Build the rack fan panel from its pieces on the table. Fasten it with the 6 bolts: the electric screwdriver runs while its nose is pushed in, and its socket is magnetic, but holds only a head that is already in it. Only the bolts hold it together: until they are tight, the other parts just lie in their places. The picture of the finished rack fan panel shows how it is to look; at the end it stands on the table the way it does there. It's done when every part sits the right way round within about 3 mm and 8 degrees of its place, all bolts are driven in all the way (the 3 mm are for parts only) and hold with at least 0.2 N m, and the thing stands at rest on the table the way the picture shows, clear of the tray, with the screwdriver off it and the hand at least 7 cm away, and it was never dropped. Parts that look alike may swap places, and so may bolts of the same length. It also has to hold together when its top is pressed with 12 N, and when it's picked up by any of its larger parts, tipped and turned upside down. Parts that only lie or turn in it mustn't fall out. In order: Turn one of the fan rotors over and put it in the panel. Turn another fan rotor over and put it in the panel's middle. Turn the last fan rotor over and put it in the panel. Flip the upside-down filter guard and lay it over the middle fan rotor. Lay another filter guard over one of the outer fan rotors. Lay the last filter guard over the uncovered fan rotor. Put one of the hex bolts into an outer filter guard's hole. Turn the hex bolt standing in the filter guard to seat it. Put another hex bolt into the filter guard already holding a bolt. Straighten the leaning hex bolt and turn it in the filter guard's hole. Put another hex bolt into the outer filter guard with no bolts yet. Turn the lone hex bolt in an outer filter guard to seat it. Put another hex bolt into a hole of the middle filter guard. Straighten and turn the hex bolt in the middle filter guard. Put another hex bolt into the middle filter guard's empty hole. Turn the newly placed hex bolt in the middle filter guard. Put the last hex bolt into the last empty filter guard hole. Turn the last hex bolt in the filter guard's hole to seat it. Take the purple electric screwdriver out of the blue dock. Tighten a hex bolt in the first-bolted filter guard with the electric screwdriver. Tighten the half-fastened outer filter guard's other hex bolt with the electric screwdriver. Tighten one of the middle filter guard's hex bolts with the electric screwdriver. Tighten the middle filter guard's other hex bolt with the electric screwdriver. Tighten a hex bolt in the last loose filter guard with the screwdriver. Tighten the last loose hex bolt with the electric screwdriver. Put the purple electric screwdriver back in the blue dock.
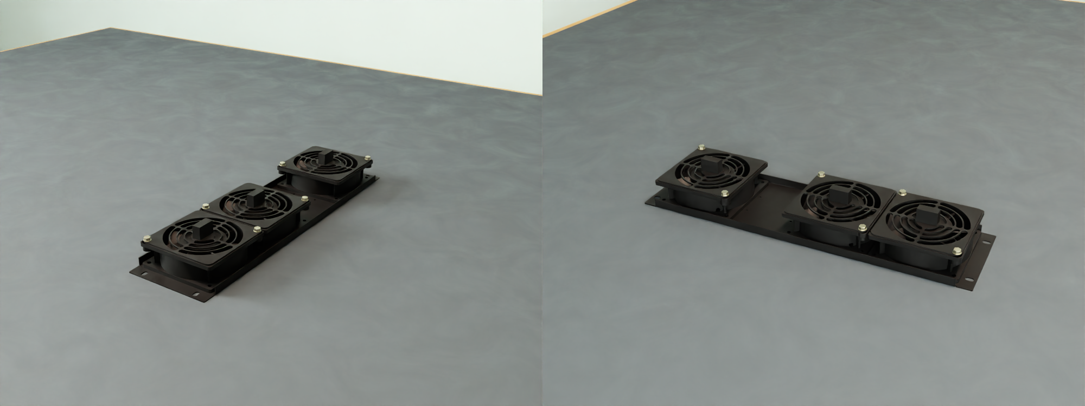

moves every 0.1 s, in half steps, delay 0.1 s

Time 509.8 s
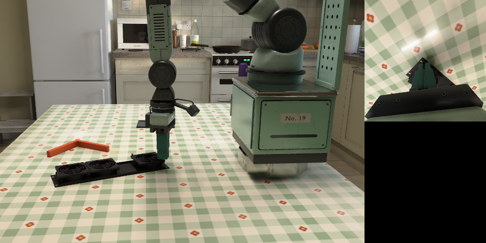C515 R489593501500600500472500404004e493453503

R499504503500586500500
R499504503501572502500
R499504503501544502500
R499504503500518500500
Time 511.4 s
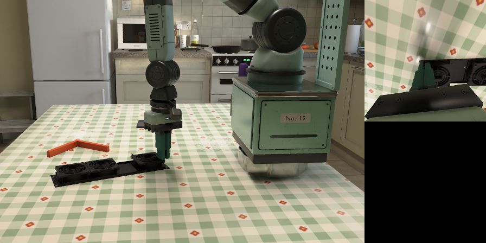C515 R489593501500600499417500444004e492453506

hold
hold
hold
hold
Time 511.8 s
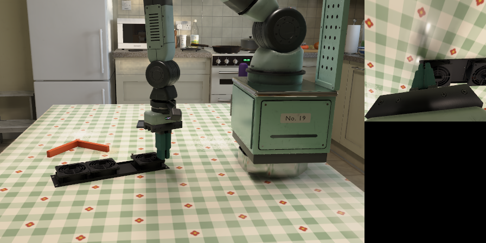C515 R489593501500600499417500444004e492453506

hold
hold
hold
hold
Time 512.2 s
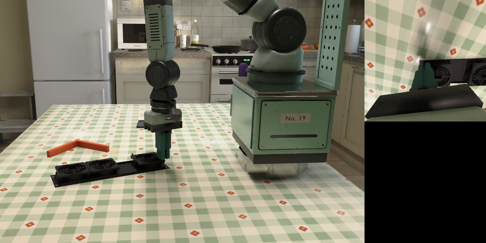C515 R489593501500600499417500444004e492453506

hold
hold
hold
hold
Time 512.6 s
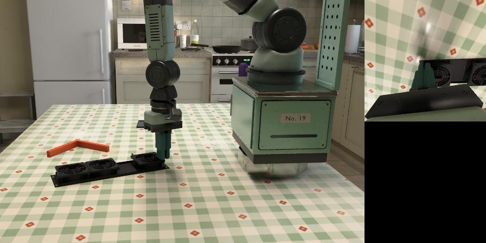C515 R489593501500600499417500444004e492453506

hold
hold
hold
hold
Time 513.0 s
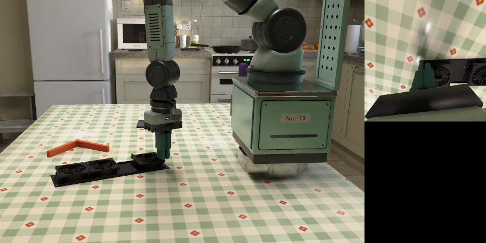C515 R489593501500600499417500444004e492453506

hold
hold
R498504501503510501500
R500504500503524501500
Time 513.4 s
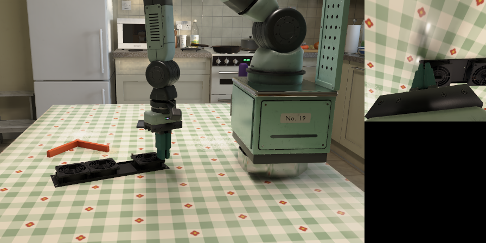C515 R489593501500600499417500444004e492453506

R500504500500548500500
R500504500500574500500
R500504500500590500500
R500504500500596500500
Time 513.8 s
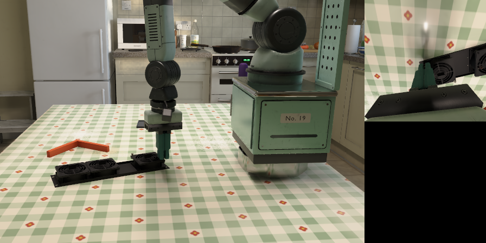C515 R489593501500600500402500483004e492453507

R500504500500598500500
R500504500500596500500
R500504500500596500500
R498504501500596500500
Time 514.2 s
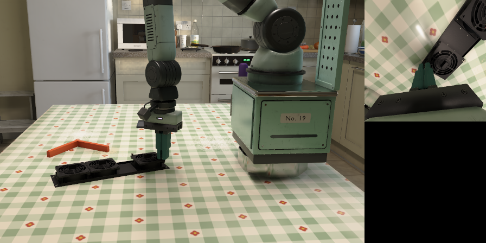C515 R489593501500600500409500542004e491454512

R498504501500596500500
R498504501500596500500
R498504501500596500500
R500504500500596500500
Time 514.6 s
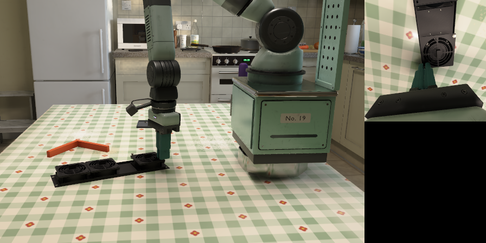C515 R489593501500600500457500590004e490456522

R498504501500598500500
R498504501500598500500
R498504501500598500500
R498504501500594500500
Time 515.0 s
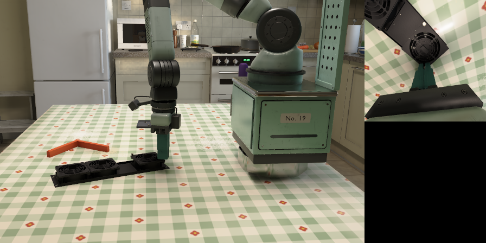C515 R489593501500600500526500597004e489459532

R498504501500588500500
R498504501500576500500
R498502501500550500500
R498500501
